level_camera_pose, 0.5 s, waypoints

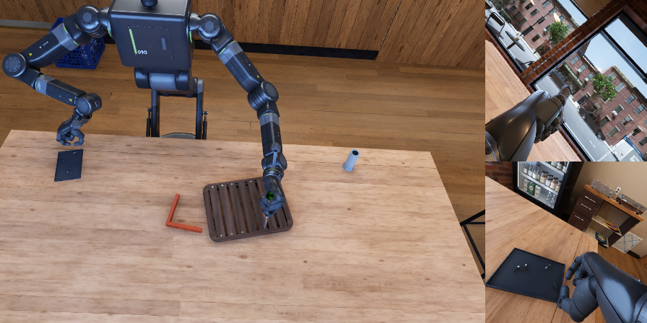R -633 1083 880, 0 98 -21, -100 0 -1, 4, tips 17 33 107, 18 61 108, 6 43 74, -10 40 66, -22 40 59. L 90 880 503, -73 -10 -67, -68 15 72, 0, tips 65 -95 79, 22 -35 69, 5 -32 66, -11 -27 60, -28 -39 73. Base. Camera 1881, 4 79 61, 100 -6 0
R342771470500598479400500499004t500500500i500500500m500500500r500500500l500500500 L523720376427490433432515572000t500500500i500500500m500500500r500500500l500500500 B500500500

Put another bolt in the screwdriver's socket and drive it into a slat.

Rl500500499 L523723375427491432432514572000t499499500i500498495m500496494r500498496l500500497
